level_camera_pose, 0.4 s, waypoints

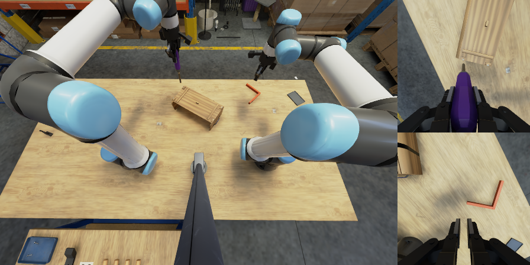R 335 579 582, -1 100 0, 57 1 82, 11. L -121 492 632, 1 100 -1, -33 0 -94, 28. Camera 839, 0 93 38, 100 0 0
R584645396499600500557501582011 L470623408501600499467500406028

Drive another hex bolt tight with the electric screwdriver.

L470625408501600500467500406000
